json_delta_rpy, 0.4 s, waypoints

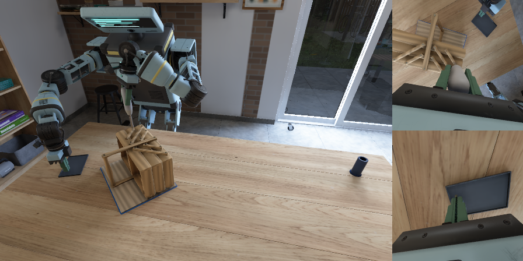R 628 -176 793, 0 0 -100, -93 -37 0, 2. L 462 93 1083, 19 -17 -97, -65 -76 0, 33. Base. Camera 1211 565 1468, -82 -18 -54, -21 98 0

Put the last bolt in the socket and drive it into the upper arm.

{"right": {"position": {"x": -0.1, "y": 0.1, "z": -0.1}, "rotation": {"roll": 0.0, "pitch": -0.1, "yaw": 0.0}, "grip": 0.04}, "left": {"position": {"x": 1.6, "y": -2.4, "z": 0.0}, "rotation": {"roll": 0.2, "pitch": 0.2, "yaw": -0.1}, "grip": 0.00}, "base": {"forward": 0.0, "left": 0.1, "turn_left": 0.0}}
